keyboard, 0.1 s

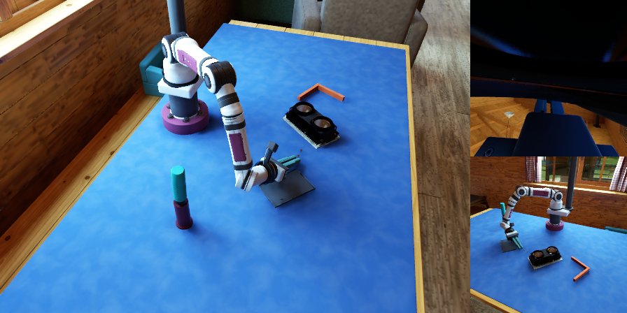R 196 795 783, 67 35 65, -70 2 71, 6. Camera 814, 0 71 71, 100 0 0

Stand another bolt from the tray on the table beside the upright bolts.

> f1 s1 x6
